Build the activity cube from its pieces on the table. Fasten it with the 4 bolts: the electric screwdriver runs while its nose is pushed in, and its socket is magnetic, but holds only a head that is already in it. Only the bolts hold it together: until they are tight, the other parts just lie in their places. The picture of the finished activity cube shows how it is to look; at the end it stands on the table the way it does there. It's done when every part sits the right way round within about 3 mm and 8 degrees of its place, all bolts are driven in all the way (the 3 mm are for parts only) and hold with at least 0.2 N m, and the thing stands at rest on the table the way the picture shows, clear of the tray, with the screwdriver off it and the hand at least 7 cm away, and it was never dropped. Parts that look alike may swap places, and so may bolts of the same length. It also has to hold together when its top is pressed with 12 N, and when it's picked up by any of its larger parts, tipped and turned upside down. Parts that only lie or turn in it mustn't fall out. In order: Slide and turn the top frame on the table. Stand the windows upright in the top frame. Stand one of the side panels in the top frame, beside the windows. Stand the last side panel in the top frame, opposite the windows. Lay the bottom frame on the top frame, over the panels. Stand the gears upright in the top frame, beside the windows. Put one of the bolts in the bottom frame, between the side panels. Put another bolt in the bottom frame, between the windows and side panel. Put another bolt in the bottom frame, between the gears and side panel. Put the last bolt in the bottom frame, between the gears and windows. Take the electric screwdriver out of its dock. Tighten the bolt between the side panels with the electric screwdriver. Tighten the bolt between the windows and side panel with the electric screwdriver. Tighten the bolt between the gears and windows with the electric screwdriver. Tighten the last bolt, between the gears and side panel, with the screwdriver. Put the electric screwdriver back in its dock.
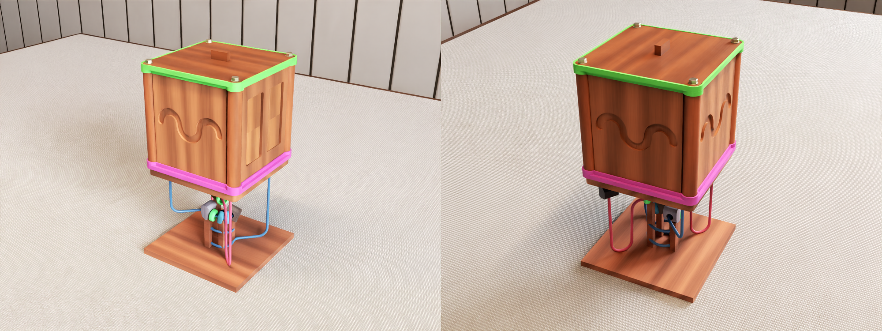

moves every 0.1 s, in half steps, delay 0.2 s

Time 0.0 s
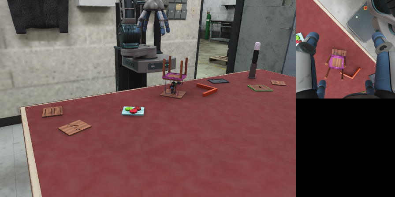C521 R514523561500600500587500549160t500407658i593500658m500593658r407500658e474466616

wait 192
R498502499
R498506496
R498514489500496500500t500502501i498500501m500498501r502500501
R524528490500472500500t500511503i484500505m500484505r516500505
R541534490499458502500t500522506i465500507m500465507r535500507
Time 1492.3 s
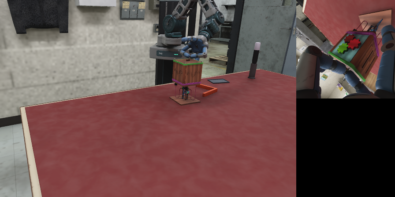C521 R556554528447554435578500437005t500488627i611500648m500512626r389500648e578466608

hold
hold
hold
hold
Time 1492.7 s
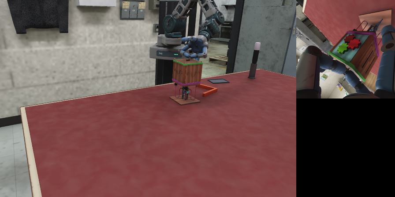C521 R556554528447554435578500437005t500488627i611500648m500512626r389500648e578466608

hold
hold
hold
hold
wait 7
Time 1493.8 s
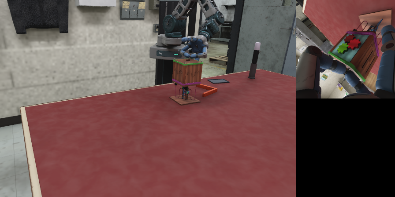C521 R556554528447554435578500437005t500488627i611500648m500512626r389500648e578466608

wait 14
R498500499496502502500
R498500499495504504500
R501502498496500502500
R501502498499496502500
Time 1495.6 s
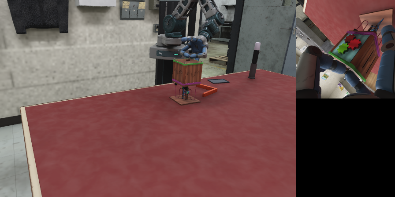C521 R556554528446553434577500436005t500488627i611500648m500512626r389500648e578467607

R499502502500496500500
R500500500
R500500500
hold
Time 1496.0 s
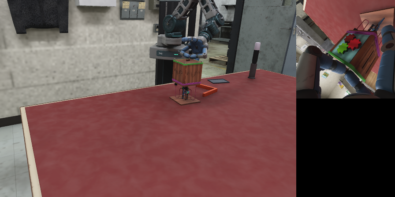C521 R556554527446551433578500437005t500488627i611500648m500512626r389500648e579468607

hold
hold
hold
hold
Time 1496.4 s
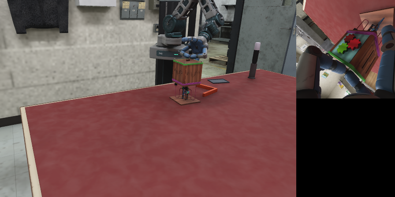C521 R556554527446551433578500437005t500488627i611500648m500512626r389500648e579467607

hold
hold
hold
hold
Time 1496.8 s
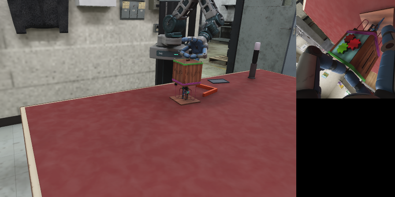C521 R556554527446551433578500437005t500488627i611500648m500512626r389500648e579467607

hold
hold
hold
hold
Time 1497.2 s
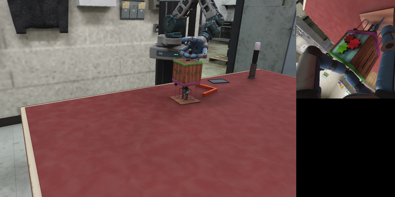C521 R556554527446551433578500437005t500488627i611500648m500512626r389500648e579467607

hold
hold
hold
hold
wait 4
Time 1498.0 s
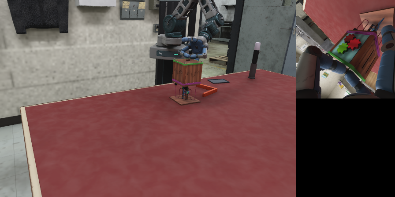C521 R556554527446551433578500437005t500488627i611500648m500512626r389500648e579467607

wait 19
R500500500496500502500
R500500500494500505500
hold
Rm500499500
hold
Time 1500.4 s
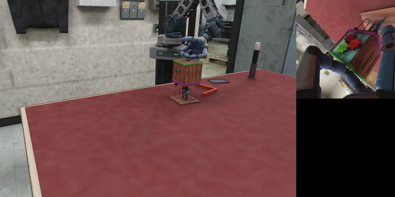C521 R556554527445548432578500438004t500488627i611500648m500511626r389500648e581469606

hold
hold
hold
Ri501500500r499500500
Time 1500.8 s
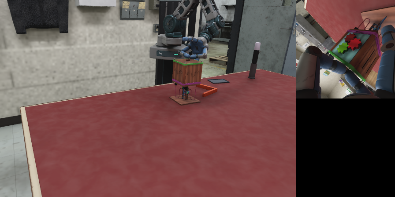C521 R556554527445548432578500438004t500488627i611500648m500511626r389500648e581469606

hold
hold
hold
hold
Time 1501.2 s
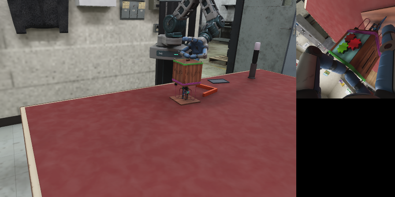C521 R556554527445548432578500438004t500488627i612500648m500511626r388500648e581469606

hold
hold
Ri501500499r499500499
hold
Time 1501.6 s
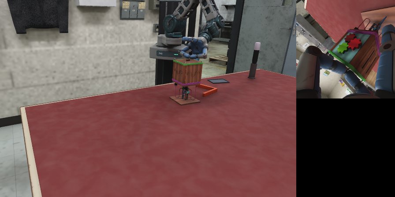C521 R556554527445548432578500438004t500488627i612500648m500511626r388500648e581469606

hold
hold
hold
Ri501500499
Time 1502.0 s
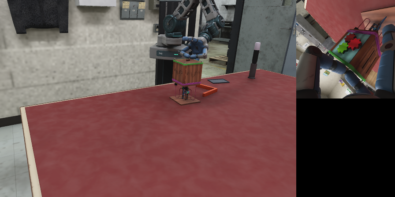C521 R556554527445548432578500437004t500488627i613500647m500511626r387500647e581469606

Rr499500499
hold
hold
hold
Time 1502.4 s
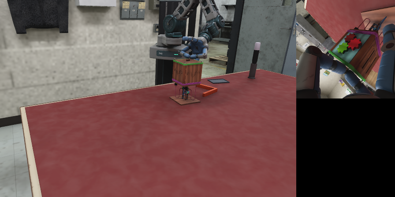C521 R556554527445548432578500437004t500488627i614500646m500511626r387500647e581469606

hold
hold
hold
hold
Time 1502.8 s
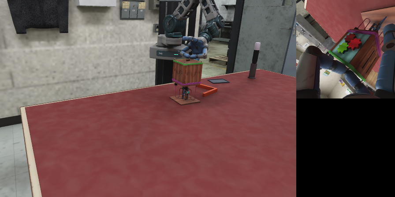C521 R556554527445548432578500437004t500488627i614500646m500511626r386500646e581469606

hold
hold
hold
hold
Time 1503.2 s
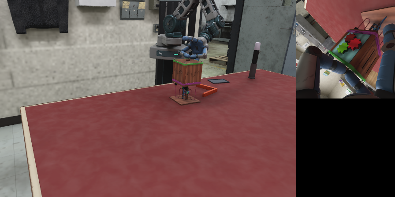C521 R556554527445548432578500437004t500488627i614500646m500511626r386500646e581469606

hold
hold
hold
hold
hold
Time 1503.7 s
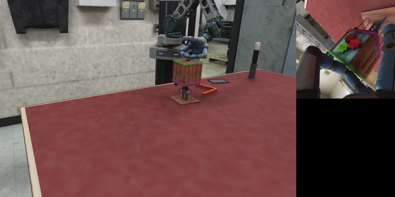C521 R556554527445548432578500437004t500488627i614500646m500511626r386500646e581469606

hold
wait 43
R500500500501498498500
R500500503501494498500
R500500503501494498500
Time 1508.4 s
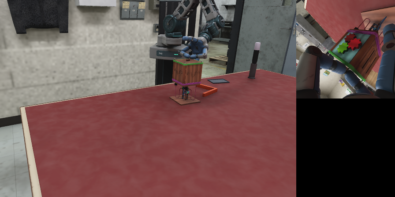C521 R556554527445548432578500437004t500488627i614500646m500511626r386500646e581469606

hold
hold
hold
hold
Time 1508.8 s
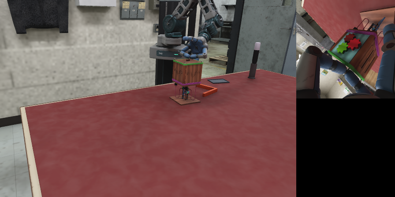C521 R556554527448549430580500440004t500488627i614500646m500511626r386500646e580468607

Ri501500500r499500500
hold
Ri501500499r499500499
Ri501500499r499500499
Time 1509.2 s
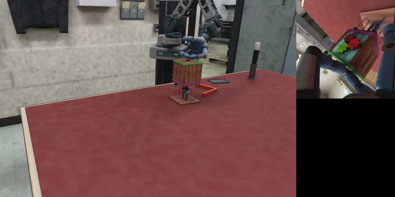C521 R556554527448549430580500440003t500488627i614500646m500511626r386500646e580468607

hold
R500500500500498500500
Ri501500499r499500499
R498498499499498502500
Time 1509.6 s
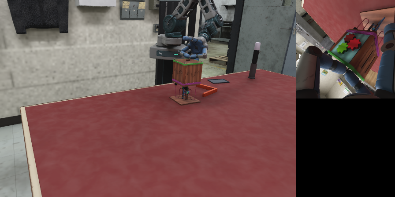C521 R556554527448549430580500440003t500488627i615500645m500511626r385500645e580468607

Ri501500499r499500499
R500500500
hold
Ri501500500r499500500
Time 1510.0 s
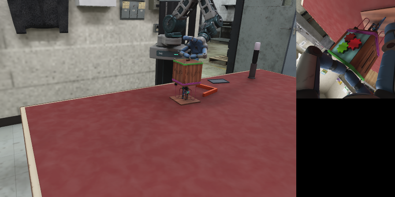C521 R556554527448548429581500441003t500488627i616500644m500511626r384500644e579468607

hold
hold
Ri501500499r499500499
Ri503500498r497500498
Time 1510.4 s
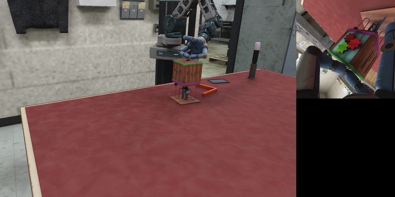C521 R556554527448548429581500441003t500488627i618500644m500511626r382500644e580468607

hold
hold
hold
hold
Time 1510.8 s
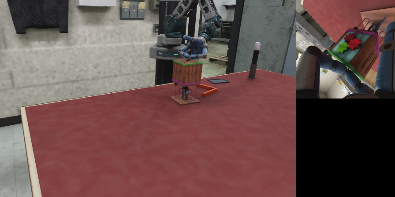C521 R556554527448548429581500441003t500488627i620500642m500511626r380500642e580468607

hold
hold
hold
hold
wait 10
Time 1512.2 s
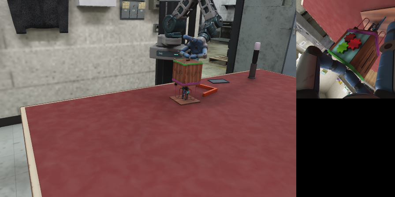C521 R556554527448548429581500441003t500488627i620500642m500511626r380500642e580468607

hold
hold
hold
hold
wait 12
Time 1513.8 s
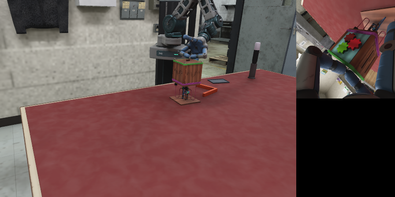C521 R556554527448548429581500441003t500488627i620500642m500511626r380500642e580468607

hold
hold
hold
hold
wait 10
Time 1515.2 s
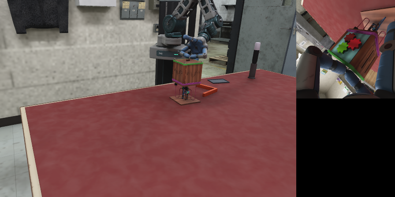C521 R556554527448548429581500441003t500488627i620500642m500511626r380500642e580468607

hold
hold
hold
hold
hold
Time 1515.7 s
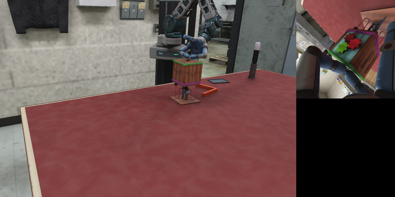C521 R556554527448548429581500441003t500488627i620500642m500511626r380500642e580468607

hold
hold
hold
hold
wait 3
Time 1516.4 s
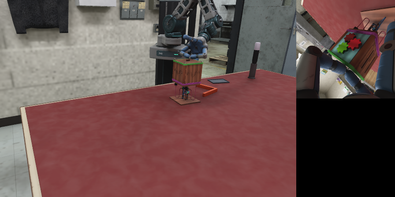C521 R556554527448548429581500441003t500488627i620500642m500511626r380500642e580468607

hold
hold
hold
hold
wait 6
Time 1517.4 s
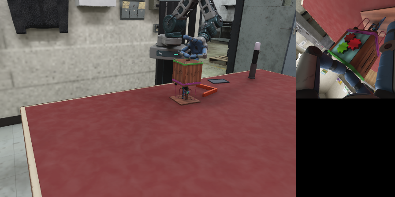C521 R556554527448548429581500441003t500488627i620500642m500511626r380500642e580468607

hold
Ri501500499m500501500r499500499
Rt500498500i502500498m500503501r498500498
Rt500496500i503500497m500505501r497500497
Rt500496501i503500497m500505501r497500497
hold
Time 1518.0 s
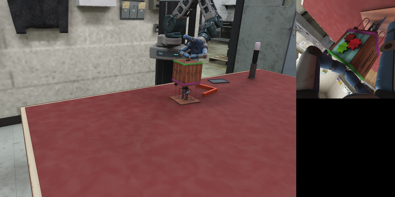C521 R556554527448548429581500441004t500488627i620500641m500511626r380500641e580468607

hold
Ri501500499
hold
hold
